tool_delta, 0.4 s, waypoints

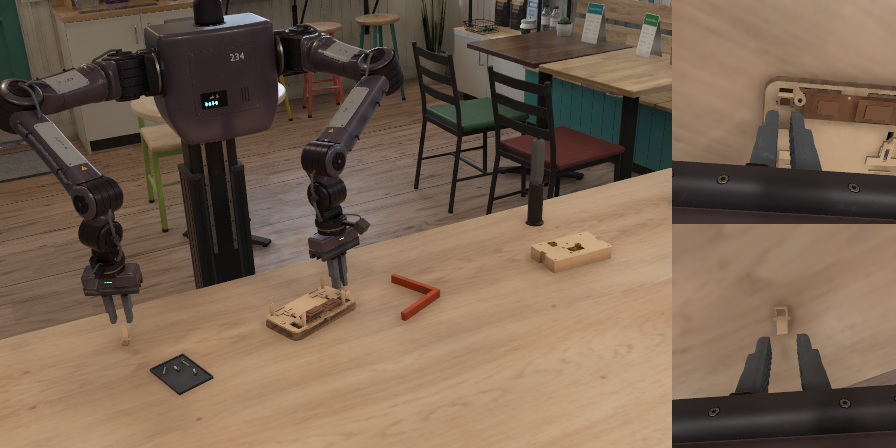R -499 839 1449, 0 99 14, -100 0 -1, 23. L -38 840 1558, 8 99 -8, -70 0 -71, 10. Base. Camera 1662, -2 41 91, 100 5 0

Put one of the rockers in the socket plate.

R500500500 L500501503500500500491 B500500500
